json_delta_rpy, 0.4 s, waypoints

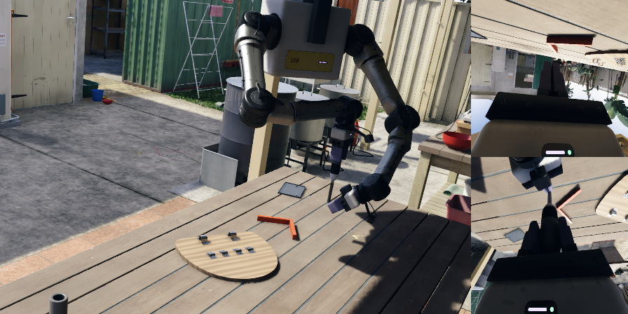R 370 4 298, 0 0 -100, 54 -84 0, 31. L 382 16 112, -55 -51 -66, 68 -73 0, 2. Base. Camera 1803 -1072 801, -86 41 -30, 39 91 13

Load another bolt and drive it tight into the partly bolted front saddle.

{"right": {"position": {"x": 0.2, "y": -0.2, "z": 0.6}, "rotation": {"roll": -0.1, "pitch": -0.3, "yaw": 0.0}, "grip": 0.00}, "left": {"position": {"x": 0.3, "y": 0.2, "z": -0.2}, "rotation": {"roll": -0.1, "pitch": 0.0, "yaw": -0.1}, "grip": 0.13}, "base": {"forward": -0.3, "left": 0.2, "turn_left": 0.0}}
